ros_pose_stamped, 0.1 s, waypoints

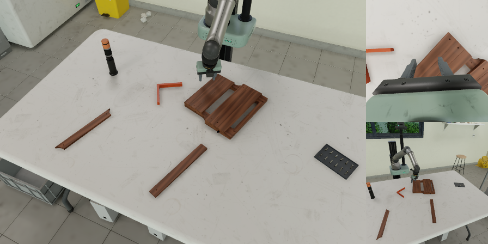R 591 157 837, -24 -15 -96, -51 86 -1, 56. Base. Camera 1635 544 1849, -57 -29 -77, -42 91 -3
pose: {position: {x: 0.5906, y: 0.1566, z: 0.8371}, orientation: {x: 0.262, y: -0.955, z: 0.041, w: 0.135}}
gripper: {position: 0.0563}
base: {forward: 0.0000, left: 0.0000, turn_left: 0.000}

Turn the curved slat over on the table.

pose: {position: {x: 0.6001, y: 0.0829, z: 0.8375}, orientation: {x: 0.393, y: -0.900, z: 0.079, w: 0.174}}
base: {forward: 0.0001, left: 0.0003, turn_left: 0.000}
